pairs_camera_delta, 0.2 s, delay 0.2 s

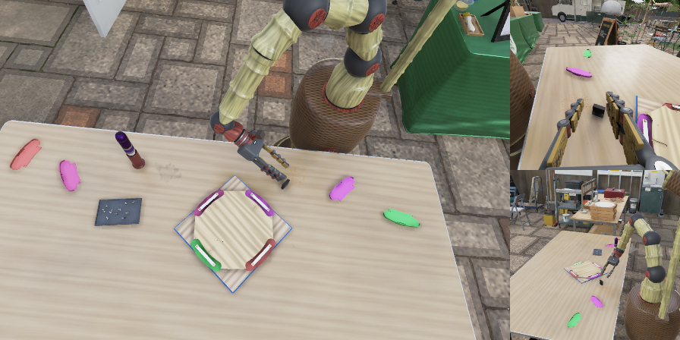R 98 -1 981, 75 57 33, -36 77 -53, 48. Base. Camera 959, 8 -44 -89

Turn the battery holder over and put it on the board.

position x=-8 y=+0 z=+12 rotation rx=-3.1 ry=+15.7 rz=+5.7
